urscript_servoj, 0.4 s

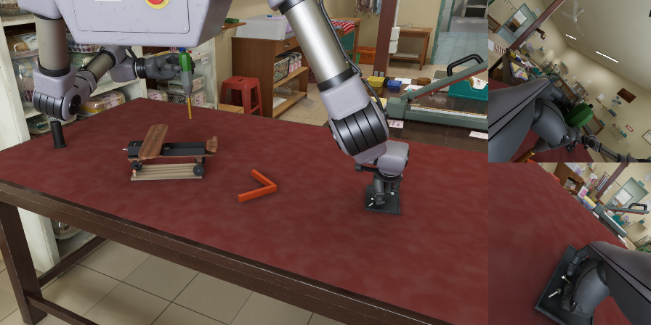R joints -16 30 77 36 -27 -5, 345 -502 762, 0 -1 -100, 100 -8 0, 6, tips 15 32 108, 22 61 110, 5 44 74, -11 40 66, -27 38 59. L joints 8 18 100 108 -80 9, 429 101 1120, -50 -86 -4, -85 50 -13, 27, tips 16 -25 124, 22 -67 126, 5 -67 125, -13 -67 121, -31 -62 109. Torso joints 593. Base. Camera -766 -344 1391, 88 19 -43, 21 -98 -1
servoj([-0.2750, 0.5305, 1.3502, 0.6297, -0.4642, -0.0878]) # right
rq_move(240) # right
set_thumb([0.015, 0.032, 0.108]) # right
set_index([0.022, 0.061, 0.110]) # right
set_middle([0.005, 0.044, 0.074]) # right
set_ring([-0.011, 0.040, 0.066]) # right
set_little([-0.027, 0.038, 0.059]) # right
servoj([0.1447, 0.3106, 1.7368, 1.8902, -1.3979, 0.1642]) # left
rq_move(183) # left
set_thumb([0.016, -0.025, 0.124]) # left
set_index([0.022, -0.067, 0.126]) # left
set_middle([0.005, -0.067, 0.125]) # left
set_ring([-0.013, -0.067, 0.121]) # left
set_little([-0.031, -0.062, 0.109]) # left
set_torso([0.593])
set_base([0.000, 0.000, 0.0000])

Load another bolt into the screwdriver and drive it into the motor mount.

servoj([-0.2751, 0.5298, 1.3511, 0.6279, -0.4652, -0.0864]) # right
set_thumb([0.015, 0.031, 0.108]) # right
set_middle([0.005, 0.044, 0.073]) # right
servoj([0.2161, 0.0075, 1.7829, 1.5961, -1.4417, 0.2191]) # left
rq_move(222) # left
set_thumb([0.020, -0.058, 0.112]) # left
set_index([0.021, -0.048, 0.120]) # left
set_middle([0.005, -0.057, 0.122]) # left
set_ring([-0.015, -0.064, 0.121]) # left
